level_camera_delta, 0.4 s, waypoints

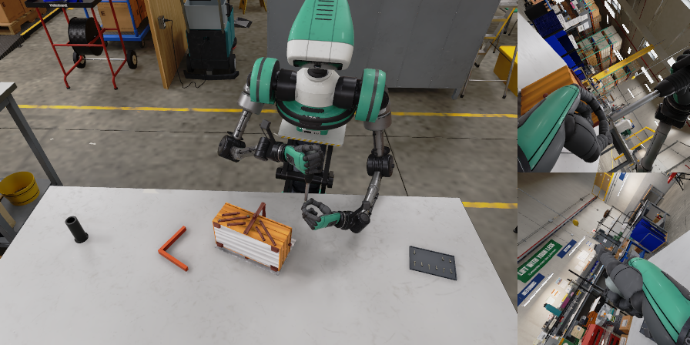R 204 658 790, 97 -21 10, 8 -9 -99, 0, tips 67 95 79, 21 34 73, 5 30 62, -11 29 60, -28 39 70. L 142 884 783, -77 -31 56, 55 12 83, 0, tips 19 -41 106, 19 -53 107, 6 -45 63, -10 -43 56, -22 -41 51. Base. Camera 1053, -1 69 73, 100 1 0

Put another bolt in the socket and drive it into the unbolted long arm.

R500500500500500501500t497501501i500502495m500502497r500501497l500501497 L501500500500500500500t502494496i501505498m500500500r500501500l501501501 B500500500
